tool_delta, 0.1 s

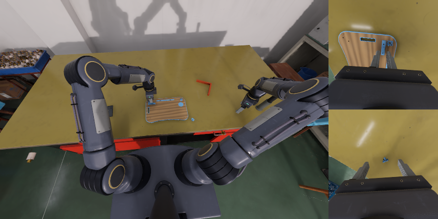R 537 657 410, 0 100 0, 62 0 78, 85. L -97 652 471, 0 100 0, -9 0 100, 19. Base. Camera 718, 0 86 51, 100 0 0

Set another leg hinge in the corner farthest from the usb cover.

R500500500 L499500491500500500500
